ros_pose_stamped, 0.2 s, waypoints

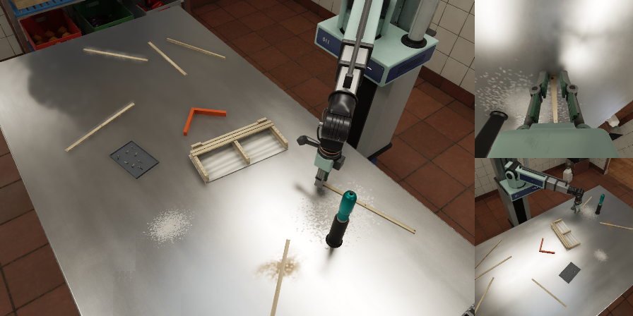R 543 352 16, 1 0 -100, -95 -31 -1, 23. Base. Camera 1202 821 987, -38 -54 -75, -82 58 0
pose: {position: {x: 0.5426, y: 0.3517, z: 0.0155}, orientation: {x: -0.809, y: 0.588, z: -0.005, w: 0.001}}
gripper: {position: 0.0225}
base: {forward: 0.0000, left: 0.0000, turn_left: 0.000}

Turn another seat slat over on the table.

pose: {position: {x: 0.5426, y: 0.3519, z: 0.0153}, orientation: {x: -0.811, y: 0.584, z: -0.005, w: 0.001}}
gripper: {position: 0.0095}
base: {forward: 0.0000, left: 0.0006, turn_left: 0.000}
